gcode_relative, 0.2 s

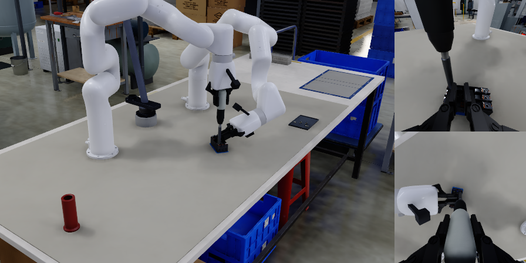R 429 -40 231, 2 -1 -100, -42 -91 0, 36. L 432 3 63, -48 -82 -33, -86 50 0, 13. Camera 1234 -1352 788, -52 75 -41, 82 58 2

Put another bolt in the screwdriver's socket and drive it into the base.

T1 G91 G1 X0.1 Y-0.1 Z13.4 A0.0 B0.0 C0.0 S0.0
T2 G91 G1 X0.0 Y0.0 Z0.0 A0.0 B0.0 C0.0 S13.0
